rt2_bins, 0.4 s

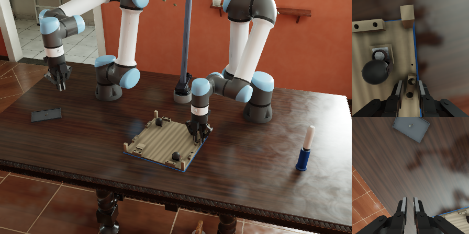R 465 -449 276, 0 0 -100, -87 50 0, 11. L 385 169 40, 0 1 -100, 28 96 1, 25. Camera 1724 401 1075, -80 -20 -56, -25 97 1

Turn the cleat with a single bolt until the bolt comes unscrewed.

0 128 128 128 128 128 128 222 128 128 128 127 128 150 194
